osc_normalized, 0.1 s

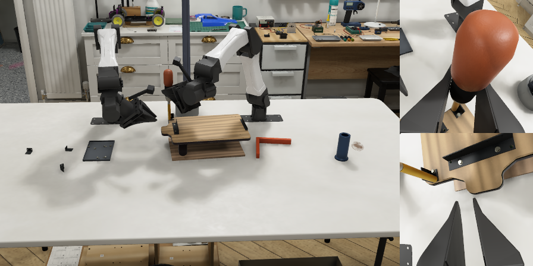R 317 -126 129, -29 63 -72, 95 10 -30, 16. L 245 -79 206, -56 -70 -44, -79 61 3, 29. Camera 1876 -40 835, -90 5 -44, 5 100 0

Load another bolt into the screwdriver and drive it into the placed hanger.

[0.000, 0.000, 0.000, 0.000, 0.000, 0.000, 0.56, 0.002, -0.003, -0.015, 0.007, 0.006, 0.000, 0.48]
